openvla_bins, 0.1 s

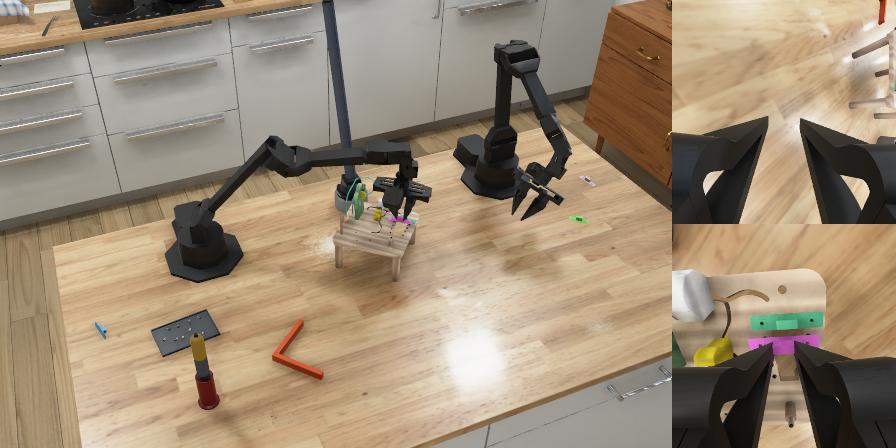R 173 -20 1914, 0 79 62, 94 22 -28, 17. L 502 -28 1957, -52 81 25, -85 -50 -14, 28. Camera 1310, -1 -78 -63

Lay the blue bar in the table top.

128 129 129 128 128 128 48 145 126 136 131 141 121 110
